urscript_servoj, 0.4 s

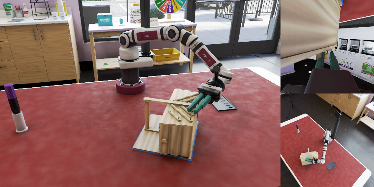R joints -38 71 57 -112 101 -83, 562 142 164, 60 -78 -19, 79 61 2, 13. Camera 1202 -152 570, -88 15 -45, 18 98 -2
servoj([-0.6712, 1.2414, 0.9960, -1.9632, 1.7678, -1.4445])
rq_move(214)

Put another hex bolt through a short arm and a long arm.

servoj([-0.7220, 1.0987, 1.0886, -1.8202, 1.7106, -1.4030])
rq_move(223)
